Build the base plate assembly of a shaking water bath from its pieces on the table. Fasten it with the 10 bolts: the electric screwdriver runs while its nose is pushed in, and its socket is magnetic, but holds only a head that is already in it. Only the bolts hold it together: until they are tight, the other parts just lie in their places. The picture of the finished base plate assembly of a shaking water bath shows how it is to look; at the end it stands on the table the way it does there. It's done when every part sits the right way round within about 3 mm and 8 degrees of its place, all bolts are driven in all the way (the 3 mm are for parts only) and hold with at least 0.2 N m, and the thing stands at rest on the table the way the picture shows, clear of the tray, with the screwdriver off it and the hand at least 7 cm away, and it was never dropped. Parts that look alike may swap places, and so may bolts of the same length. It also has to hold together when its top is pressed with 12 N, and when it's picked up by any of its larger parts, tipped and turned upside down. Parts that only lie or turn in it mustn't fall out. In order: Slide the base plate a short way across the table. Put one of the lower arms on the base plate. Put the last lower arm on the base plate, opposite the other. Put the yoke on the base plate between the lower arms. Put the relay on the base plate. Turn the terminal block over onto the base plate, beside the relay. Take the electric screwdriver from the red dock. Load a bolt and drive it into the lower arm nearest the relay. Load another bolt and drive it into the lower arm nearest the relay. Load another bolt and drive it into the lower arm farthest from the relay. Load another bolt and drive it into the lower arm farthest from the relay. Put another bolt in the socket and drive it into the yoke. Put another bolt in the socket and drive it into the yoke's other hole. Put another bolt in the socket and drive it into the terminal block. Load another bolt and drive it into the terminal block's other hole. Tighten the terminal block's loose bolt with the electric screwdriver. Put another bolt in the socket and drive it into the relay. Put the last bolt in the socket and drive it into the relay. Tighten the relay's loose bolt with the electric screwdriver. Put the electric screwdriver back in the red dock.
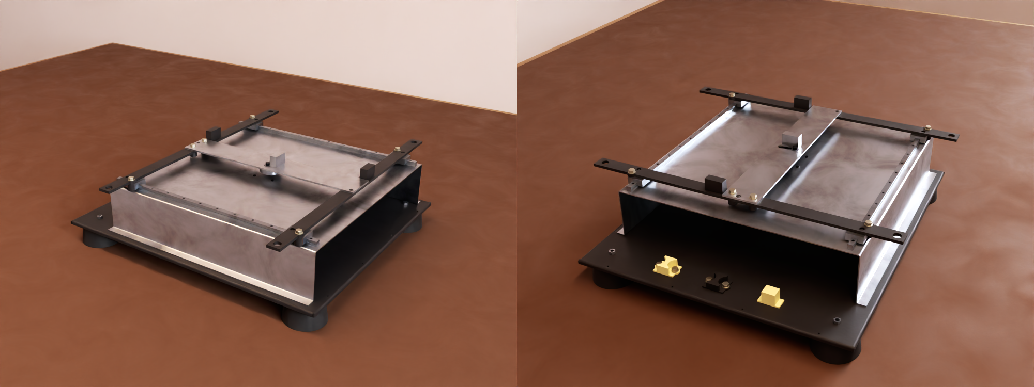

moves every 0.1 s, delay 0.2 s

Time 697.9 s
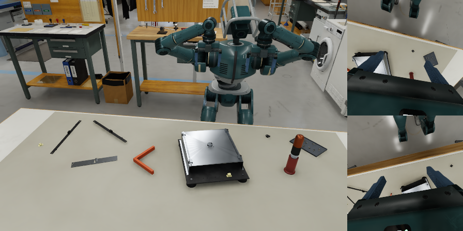C532 R544627577501600500599499484110e483607602 L606624544499600500599501485110e671603560

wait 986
B504496496
B510490489
B517482480
B522476473
B527470467
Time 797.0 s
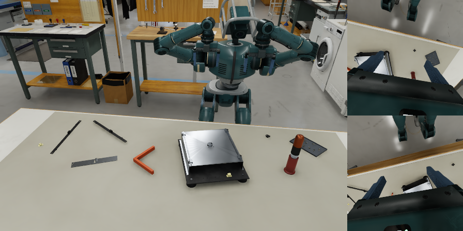C532 R539627576501600500598499481110e478607602 L599624541499600500598501482110e664603555

B531466463
B533464461
B533464460
B531465462
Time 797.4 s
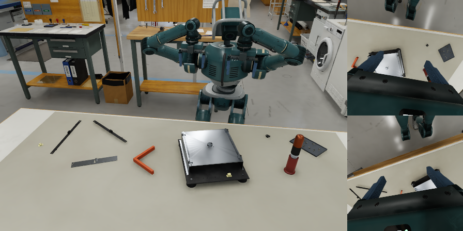C532 R516627572501600500596499471110e458607605 L572624531499600501596501472110e639603539

B528469466
B524473471
B519480477
B512487485
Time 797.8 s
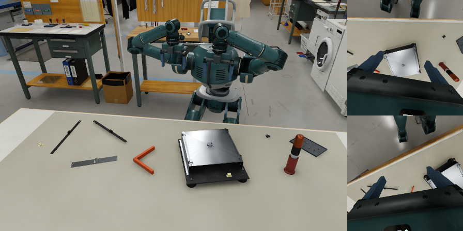C532 R493627571501600500592499462110e439607610 L545624525500600501593501462110e612603526

B505494493
hold
hold
hold
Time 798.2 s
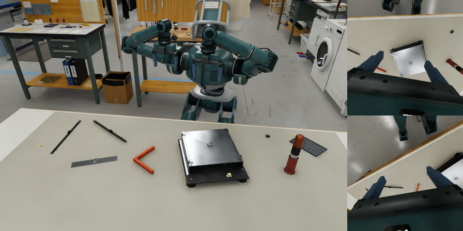C532 R487627572501600500591499459110e434607612 L538624524499600501592501460110e605603523

hold
hold
hold
hold
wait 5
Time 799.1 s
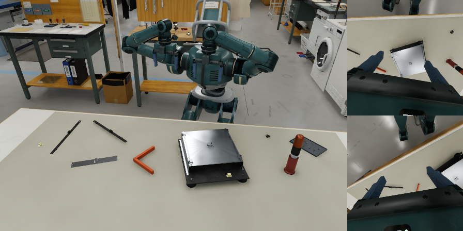C532 R487627572501600500591499459110e434607612 L538624524499600501592501460110e605603523

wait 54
L500501499500500500492
L500504497500498500500
L500508492500494500482e505498501
L501515485500488500500e509495503
L502521478500482500487e512492505
L501527473500475500500e511492505
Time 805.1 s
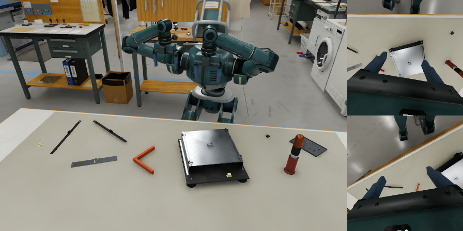C532 R487627572501600500591499459110e434606612 L538627521499600500595501468092e607602524

L500529470500471500487
L501528470500469500500e503505498
L501526471500468500487
L501524474499468500500
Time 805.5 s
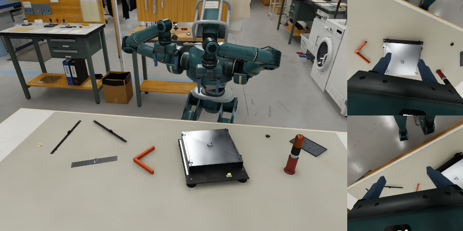C532 R487627572501600500591499459110e434607612 L539639509500600501600500507070e610602524

L501524475499469500487
L500524475500469501500
L500524475500468500494
L500525475500468500500e495506497
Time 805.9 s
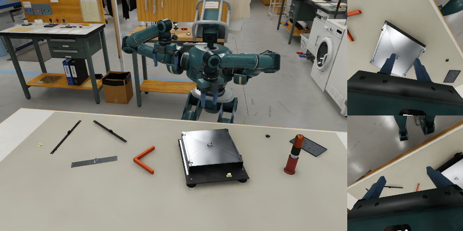C532 R487627572501600500591499459110e434607612 L539649498499600500586501550048e609605522

L500526475499468500500
L501528474499468500500
L501530475500469500500
L502533477500472500500
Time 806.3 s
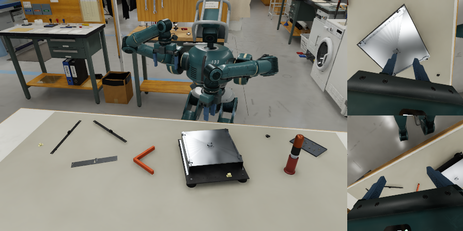C532 R487627572501600500591499459110e434607612 L539660488500600500555501584044e606609521

L502534481499475500500
L502532486499481500500
L501528491500487500500
L500520495500494500500
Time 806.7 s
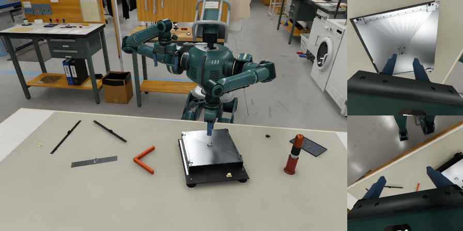C532 R487627572501600500591499459110e434607612 L539673480500600500521500598044e604615518

L499512498
hold
L500501500
hold
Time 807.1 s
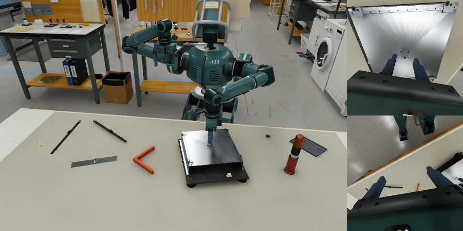C532 R487627572501600500591499459110e434607612 L539679478500600500516500599044e603618517

hold
hold
L500500500500499500500
hold
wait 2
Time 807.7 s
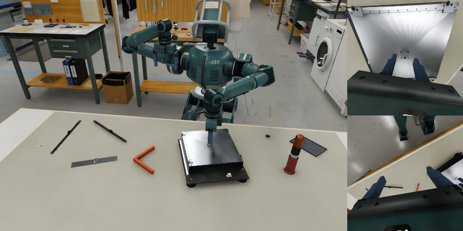C532 R487627572501600500591499459110e434607612 L539679478500600500515500599044e603618517

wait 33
L500503500
L500508499
L501515499
L500519500
L500517500
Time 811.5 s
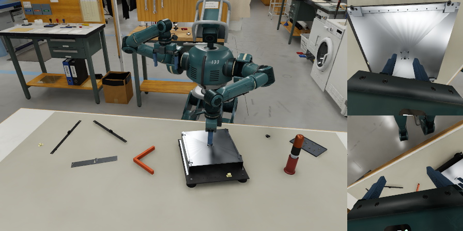C532 R487627572501600500591499459110e434607612 L539681478500600500515500599044e603619517

L500511500
L500506500
hold
hold
